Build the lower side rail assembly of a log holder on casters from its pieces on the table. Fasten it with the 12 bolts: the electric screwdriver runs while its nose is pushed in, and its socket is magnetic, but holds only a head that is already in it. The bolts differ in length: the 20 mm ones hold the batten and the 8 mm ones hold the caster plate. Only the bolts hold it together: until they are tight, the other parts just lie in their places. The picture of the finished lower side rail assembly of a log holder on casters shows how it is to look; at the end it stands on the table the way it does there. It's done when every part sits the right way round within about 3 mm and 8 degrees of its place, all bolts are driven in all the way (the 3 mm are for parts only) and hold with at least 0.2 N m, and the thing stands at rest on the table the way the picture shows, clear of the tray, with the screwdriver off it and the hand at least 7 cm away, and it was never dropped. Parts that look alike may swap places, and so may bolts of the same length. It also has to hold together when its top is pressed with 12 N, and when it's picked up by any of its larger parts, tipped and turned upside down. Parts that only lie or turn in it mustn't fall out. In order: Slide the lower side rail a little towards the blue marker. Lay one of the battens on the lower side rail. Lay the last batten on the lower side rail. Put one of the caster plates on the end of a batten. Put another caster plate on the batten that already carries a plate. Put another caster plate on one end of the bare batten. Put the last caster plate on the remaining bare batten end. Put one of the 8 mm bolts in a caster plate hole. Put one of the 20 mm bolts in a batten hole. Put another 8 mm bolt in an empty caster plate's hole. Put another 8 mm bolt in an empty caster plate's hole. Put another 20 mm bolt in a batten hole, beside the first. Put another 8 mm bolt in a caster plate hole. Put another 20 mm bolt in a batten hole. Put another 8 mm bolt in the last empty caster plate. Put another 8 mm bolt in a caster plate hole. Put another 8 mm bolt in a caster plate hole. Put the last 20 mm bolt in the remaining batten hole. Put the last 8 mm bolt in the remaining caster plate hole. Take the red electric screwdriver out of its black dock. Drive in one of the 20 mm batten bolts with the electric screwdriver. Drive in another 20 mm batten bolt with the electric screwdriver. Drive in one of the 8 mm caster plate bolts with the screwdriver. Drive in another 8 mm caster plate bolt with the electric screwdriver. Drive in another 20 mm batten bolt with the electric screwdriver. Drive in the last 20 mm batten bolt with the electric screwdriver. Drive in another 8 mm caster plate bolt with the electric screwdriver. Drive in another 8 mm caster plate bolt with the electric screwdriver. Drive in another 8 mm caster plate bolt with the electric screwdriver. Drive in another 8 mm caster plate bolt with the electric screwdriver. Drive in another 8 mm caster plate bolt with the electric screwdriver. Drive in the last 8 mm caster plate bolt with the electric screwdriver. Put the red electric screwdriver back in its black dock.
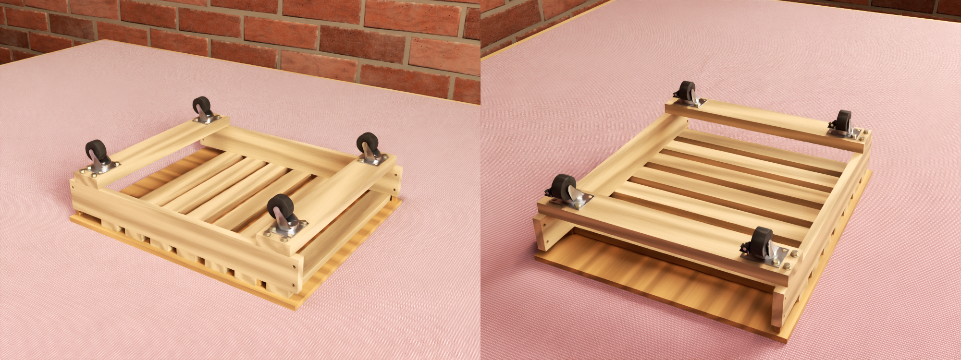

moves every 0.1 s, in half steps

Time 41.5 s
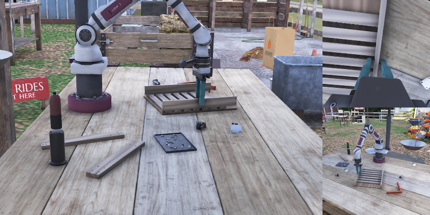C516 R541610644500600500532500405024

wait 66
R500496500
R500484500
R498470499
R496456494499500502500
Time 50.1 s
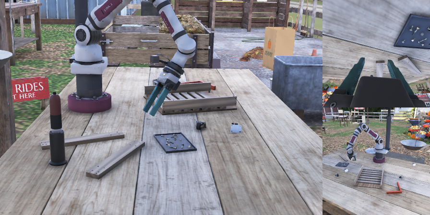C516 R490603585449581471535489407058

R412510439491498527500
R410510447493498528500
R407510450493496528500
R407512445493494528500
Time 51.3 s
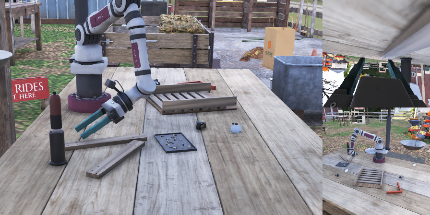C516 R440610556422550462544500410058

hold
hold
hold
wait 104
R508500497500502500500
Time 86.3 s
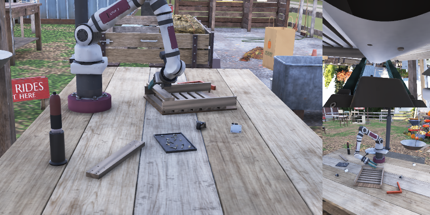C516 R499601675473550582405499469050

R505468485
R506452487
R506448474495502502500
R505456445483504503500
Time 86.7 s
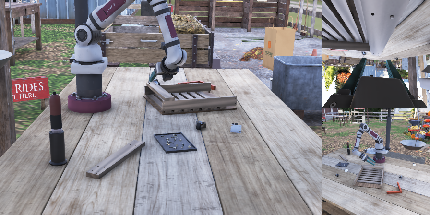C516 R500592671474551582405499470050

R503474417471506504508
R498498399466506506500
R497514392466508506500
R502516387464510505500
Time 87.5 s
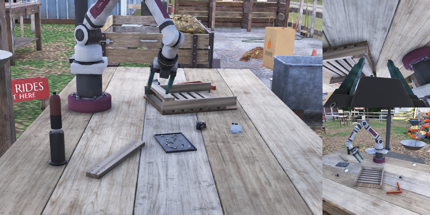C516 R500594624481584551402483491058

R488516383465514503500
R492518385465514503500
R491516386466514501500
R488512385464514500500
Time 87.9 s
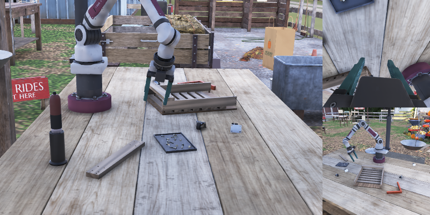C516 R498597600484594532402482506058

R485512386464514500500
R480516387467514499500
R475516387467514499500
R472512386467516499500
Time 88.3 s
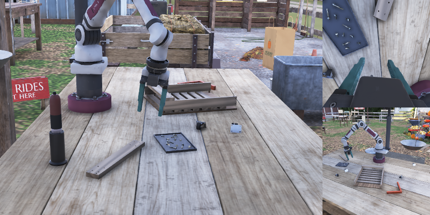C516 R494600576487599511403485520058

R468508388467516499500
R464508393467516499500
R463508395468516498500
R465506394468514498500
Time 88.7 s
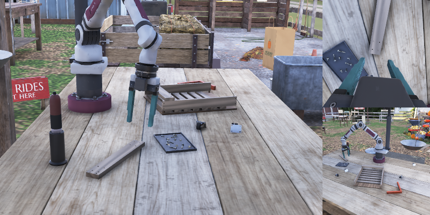C516 R487602556489599494406491533058

R465512403470512498500
R467520422474510498500
R475528447483508498500
R485532468
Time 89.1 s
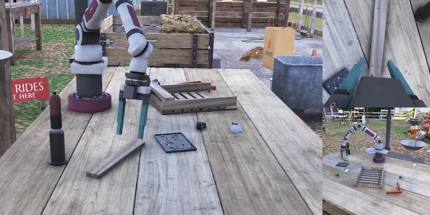C516 R480607538489597478409499542058

R494526486496500500500
R497514496
hold
hold
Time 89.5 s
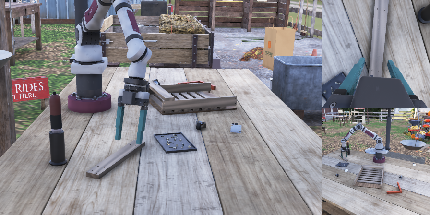C516 R480609537489597477409499541058

hold
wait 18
R499506497
R498514495
R497522492
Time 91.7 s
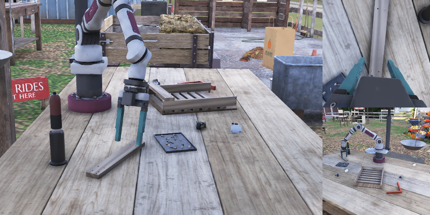C516 R480611536489597477409499541058

R495526491
R495524491
R498522495
R499514497
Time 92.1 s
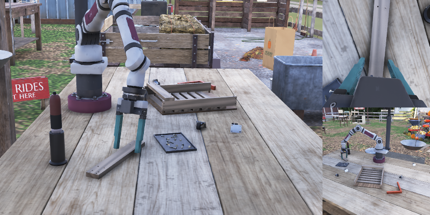C516 R479616535489597477409499541058

hold
hold
R500500500
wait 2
R500500500500500500471
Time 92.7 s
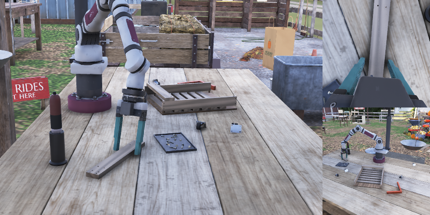C516 R479617535489597477409499541058

hold
hold
hold
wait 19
R502496501
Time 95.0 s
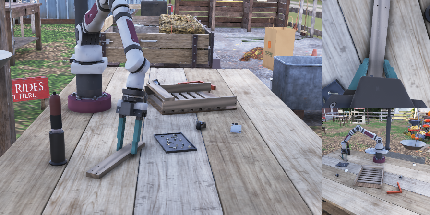C516 R479617535489597477409499541037

R504486502500496500500
R512476504502490501500
R539474512505472504500
R565476523508452511500
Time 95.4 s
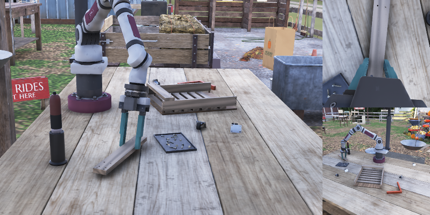C516 R483613536490597477405498532037

R584482533510440512500
R592486539511434510500
R595486542511430510500
R593486546513428511500
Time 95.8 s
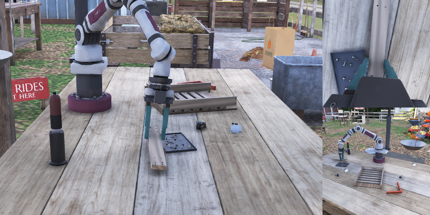C516 R501609544492598480402488484037

R592484554511430510500
R588484561512430508500
R585482567513432506500
R583480572511432505500
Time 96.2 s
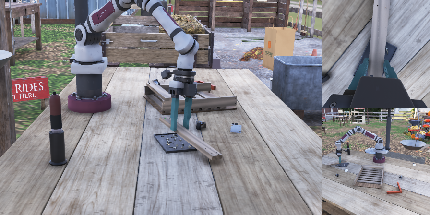C516 R518606555494599484420485442037

R581478575511432505500
R579478579511432505500
R575480584512432504500
R570480584512432504500
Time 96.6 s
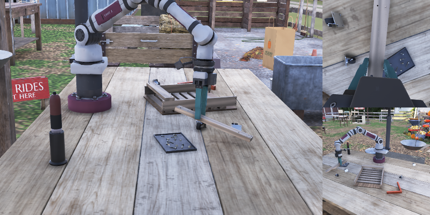C516 R537601574497599490465489407037

R567480586513434502500
R565482590511434501500
R561482593511434501500
R558482595512434499500
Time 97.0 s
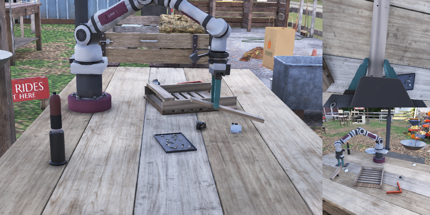C516 R550596594498600496514497401037

R551482596512434499500
R544484600512434499500
R540482600513434497500
R536480603513434495500
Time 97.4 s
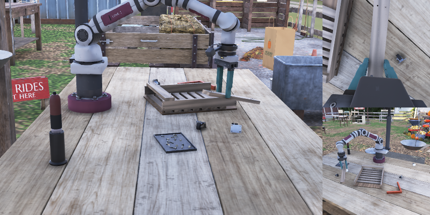C516 R559593615499600504560504420037

R532482607513436495500
R528484610513434497500
R524484610513434495500
R518484609514436494500
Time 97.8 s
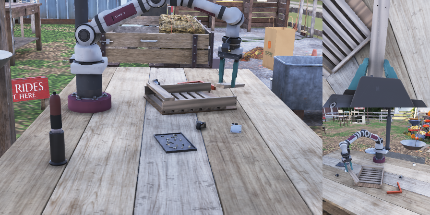C516 R565589638498599512591507458037

R509484609514436494500
R503486608514436494500
R498490608517436493500
R498498599515442492500
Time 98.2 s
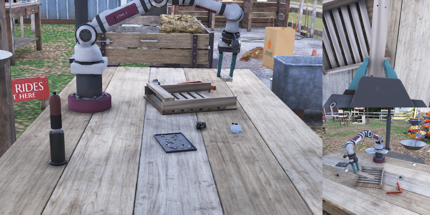C516 R566586661495598520600504505037

R501518576512456495500
R500540549509470495500
R501554525506484496500
R502556510503494499500
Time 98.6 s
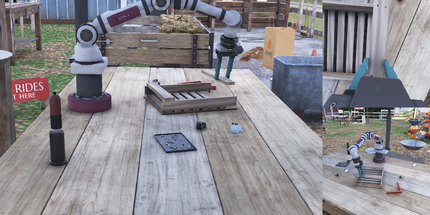C516 R566591672492597524596500529037

R503550504
R502534501
R500518500
hold
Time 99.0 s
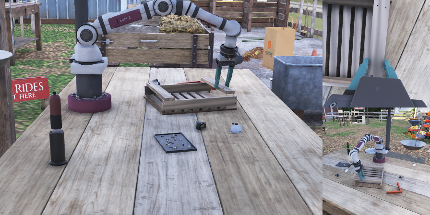C516 R566601673492597525595500530037

hold
hold
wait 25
R501502498
R503504499
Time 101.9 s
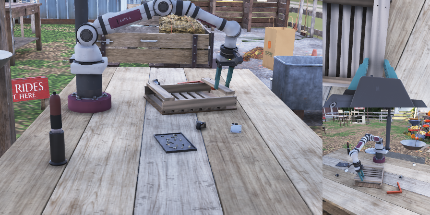C516 R566601673492597525595500530037

R500508500500498500500
R500508500
hold
hold
R500500500
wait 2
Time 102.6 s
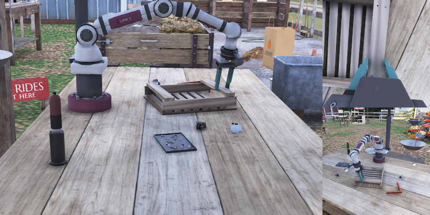C516 R566602673492597525595500531037

hold
R500502500
R500506500
hold
hold
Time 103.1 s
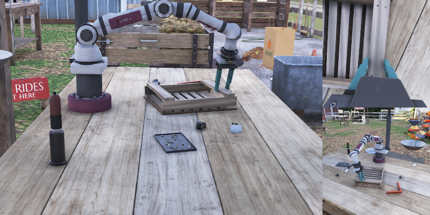C516 R566603673492597525595500531037

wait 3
R500500500500500500514
R500500500500500500513
hold
hold
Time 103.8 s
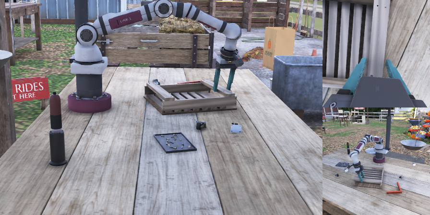C516 R566603673492597525595500531050

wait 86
R501490498
R502474496
R498460504497498501500
R492454516496496503473
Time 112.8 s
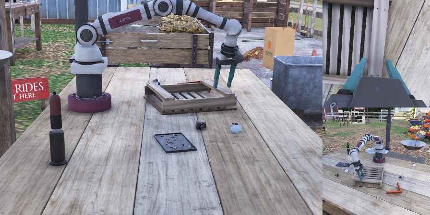C516 R566598673492597524595500531050

R478466545490490506500
R464488574485486508500
R455502587482484509500
R449506586480482508500
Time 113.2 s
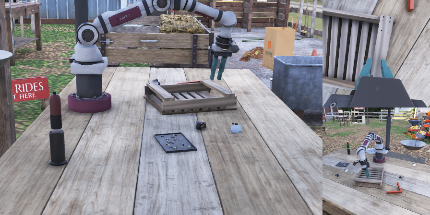C516 R559594686486598513592508539023

R442506585479480507500
R440506586479480507500
R434506584478480505500
R430506579477478502500
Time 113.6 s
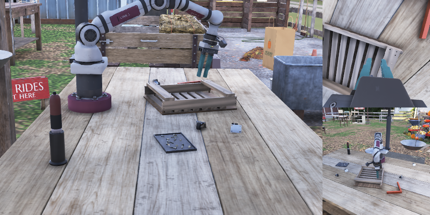C516 R548596702481598497585518549023

R428506574478476500500
R427504571479476498500
R428506569478476494500
R430508566478476491500
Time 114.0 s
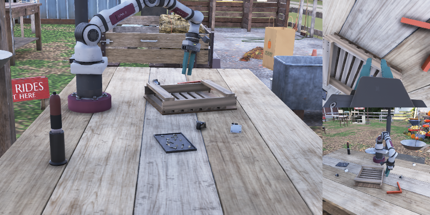C516 R530597719487596474575527560023

R426510564478474491500
R423510562478474489500
R420508559482472487500
R418502553483470485500
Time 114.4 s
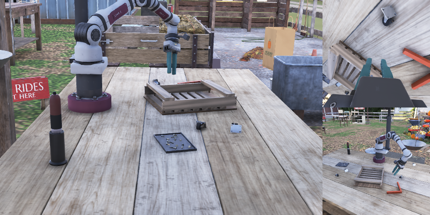C516 R514599732503591458565531569023

R416500552484470483500
R412502552485468481500
R409502549488468479500
R407502544491466478500
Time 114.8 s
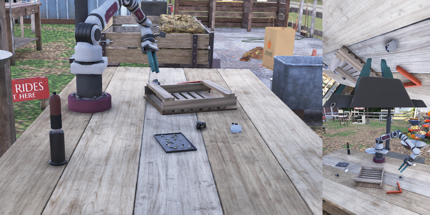C516 R495599743527583451552530580023

R406504541493466479500
R408506542494466477500
R408506542498464477500
R406506541500462478500
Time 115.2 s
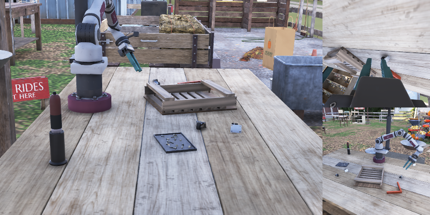C516 R478600750551575457537526589023

R405508536502462479500
R404512528503462479500
R400510522507462481500
R397506519509462482500
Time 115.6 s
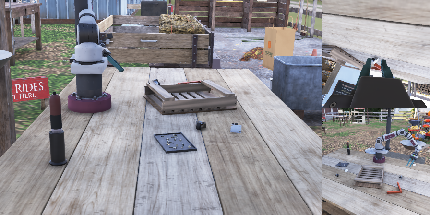C516 R454602758575563480511519598023

R395506519510462485500
R395508519510460485500
R395508515512460486500
R398508508512460488500
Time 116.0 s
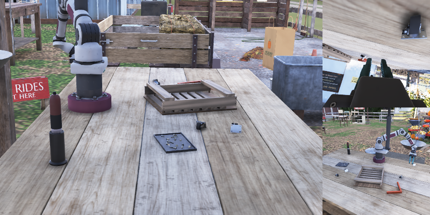C516 R432603761584553508483511598023

R399510502513460491500
R394510497512460493500
R393508492514462494500
R397510487513462495500
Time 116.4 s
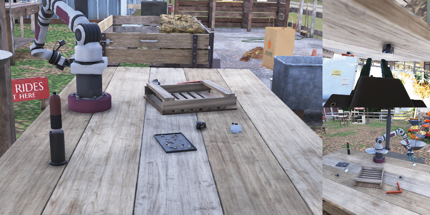C516 R409605760581545538456504590023

R428524492510472498500
R468540502504482500500
R501538512
R518524518
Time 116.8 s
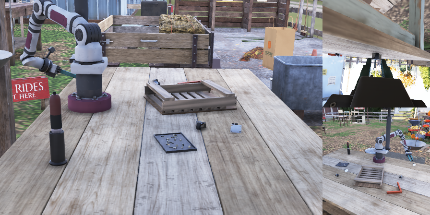C516 R400610760575542552443500582023

R518512513
hold
hold
hold
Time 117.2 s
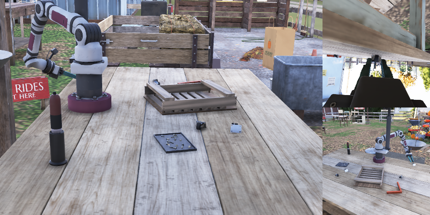C516 R402613762575542552443500582023

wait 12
R502500501
R506502505
R513506511
R517508515
